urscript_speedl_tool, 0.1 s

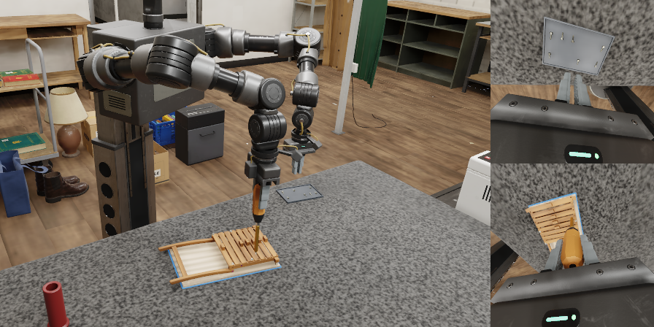R 69 615 1027, -3 100 -2, 36 -1 -93, 31. L 227 748 1478, 0 100 0, -92 0 -39, 9. Base. Camera 829, 2 44 90, 100 -5 0

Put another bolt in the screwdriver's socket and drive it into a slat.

speedl(in_tool([0.000, 0.014, 0.013, 0.00, 0.00, 0.00]), a=5) # right
rq_move(255) # right
speedl(in_tool([0.026, -0.007, -0.017, 0.00, 0.00, -0.09]), a=5) # left
rq_move(233) # left
set_base([0.000, 0.000, 0.00])
